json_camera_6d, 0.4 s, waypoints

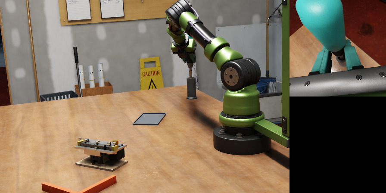R 196 -165 1958, 34 46 82, 92 3 -39, 30. Camera 455, -7 -97 -22
{"arm": {"position": [0.196, -0.165, 1.958], "rotation": [0.205, -0.889, 0.410, 0.919, 0.030, -0.394], "gripper": 0.030}}

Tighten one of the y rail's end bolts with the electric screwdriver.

{"arm": {"position": [0.182, -0.204, 1.939], "rotation": [0.219, -0.880, 0.421, 0.919, 0.042, -0.391], "gripper": 0.000}}
